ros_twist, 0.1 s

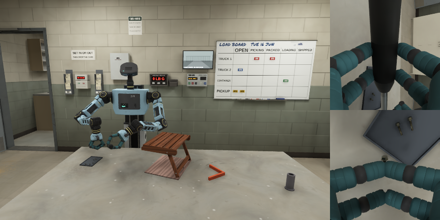R 447 -176 60, 0 0 -100, 51 -86 0, 0, tips 19 -5 108, 19 5 108, -19 6 109, -19 -5 109. L 623 -9 165, 51 -71 -49, 1 -56 83, 21, tips 19 19 130, 19 -18 130, -19 -18 130, -19 19 130. Base. Camera 1825 425 625, -98 -6 -18, -6 100 0

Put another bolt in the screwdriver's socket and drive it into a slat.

right_twist: {linear: {x: 0.005, y: 0.001, z: -0.003}, angular: {x: 0.02, y: -0.01, z: -0.04}}
right_gripper: {position: 0.000}
right_thumb: {thumb_x: 0.000, thumb_y: 0.000, thumb_z: 0.000}
right_index: {index_x: 0.000, index_y: 0.000, index_z: 0.000}
right_middle: {middle_x: 0.000, middle_y: 0.000, middle_z: 0.000}
right_ring: {ring_x: 0.000, ring_y: 0.000, ring_z: 0.000}
left_twist: {linear: {x: -0.034, y: -0.129, z: -0.154}, angular: {x: -0.13, y: 0.56, z: 0.11}}
left_gripper: {position: 0.006}
left_thumb: {thumb_x: 0.000, thumb_y: 0.000, thumb_z: 0.000}
left_index: {index_x: 0.000, index_y: 0.000, index_z: 0.000}
left_middle: {middle_x: 0.000, middle_y: 0.000, middle_z: 0.000}
left_ring: {ring_x: 0.000, ring_y: 0.000, ring_z: 0.000}
cmd_vel: {linear: {x: 0.000, y: 0.000}, angular: {z: 0.00}}
